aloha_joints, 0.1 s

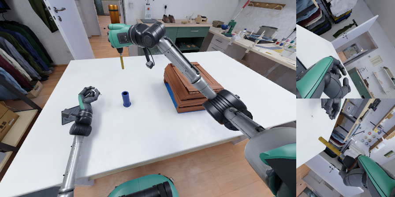R joints 68 26 -41 99 45 -46 -79, 681 -14 1096, 99 5 -13, -7 99 -15, 0, tips 35 63 103, 20 37 68, 6 35 68, -9 32 64, -22 30 62. L joints 8 1 -4 98 130 -4 -32, 616 142 876, 70 -69 19, -70 -71 0, 0, tips 17 -36 106, 18 -58 108, 6 -43 75, -10 -40 66, -21 -39 60. Torso joints 198. Base. Head -14 37. Camera 162 -21 1244, 65 -19 -74, -23 -97 4
[0.144, 0.012, -0.068, 1.717, 2.264, -0.075, -0.561, 0.00, 0.017, -0.036, 0.106, 0.018, -0.058, 0.108, 0.006, -0.043, 0.075, -0.010, -0.040, 0.066, -0.021, -0.039, 0.060, 1.180, 0.446, -0.719, 1.736, 0.777, -0.804, -1.374, 0.00, 0.035, 0.063, 0.103, 0.020, 0.037, 0.068, 0.006, 0.035, 0.068, -0.009, 0.032, 0.064, -0.022, 0.030, 0.062, 0.198, 0.000, 0.000, 0.000, -0.240, 0.652]

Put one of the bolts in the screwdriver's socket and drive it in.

[0.143, 0.012, -0.067, 1.718, 2.264, -0.075, -0.561, 0.00, 0.017, -0.036, 0.106, 0.018, -0.058, 0.108, 0.006, -0.043, 0.075, -0.010, -0.040, 0.066, -0.022, -0.039, 0.059, 1.175, 0.487, -0.691, 1.766, 0.767, -0.830, -1.347, 0.00, 0.034, 0.065, 0.102, 0.021, 0.045, 0.055, 0.005, 0.046, 0.059, -0.010, 0.043, 0.052, -0.022, 0.041, 0.048, 0.198, 0.000, 0.000, 0.000, -0.239, 0.651]
